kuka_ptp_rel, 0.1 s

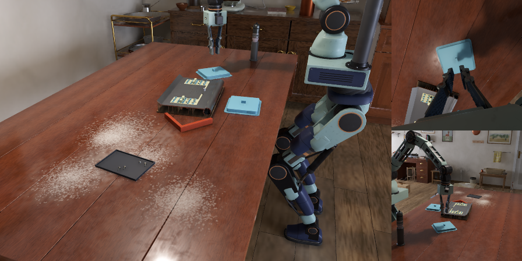R joints -5 35 -18 96 13 53 28, 540 -77 127, -1 0 -100, -73 -69 1, 20. Torso joints 305. Base. Camera 100 1425 554, 29 -82 -49, -94 -34 0

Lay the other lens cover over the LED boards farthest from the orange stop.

PTP_REL {A1 0.21, A2 0.48, A3 0.00, A4 -0.03, A5 0.17, A6 -0.53, A7 0.05}
